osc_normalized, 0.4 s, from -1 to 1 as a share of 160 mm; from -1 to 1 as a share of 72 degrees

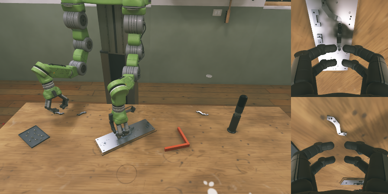R 458 -159 50, 7 24 -97, -89 46 5, 20, tips 18 -18 131, 18 18 131, -18 18 131, -18 -18 131. L 549 259 53, 7 -1 -100, 67 74 4, 10, tips 18 13 131, 18 -13 131, -18 -13 131, -18 13 130. Base. Camera 1163 556 717, -81 -21 -55, -26 96 1

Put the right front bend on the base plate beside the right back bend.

[-0.033, -0.054, -0.128, -0.100, 0.003, 0.084, 0.69, 0.000, 0.000, 0.000, 0.000, 0.000, 0.000, 0.000, 0.000, 0.000, 0.000, 0.000, 0.000, 0.000, 0.000, 0.000, 0.000, 0.000, 0.000, 0.83, 0.000, 0.000, 0.000, 0.000, 0.000, 0.000, 0.000, 0.000, 0.000, 0.000, 0.000, 0.000, 0.000, 0.000, 0.000]
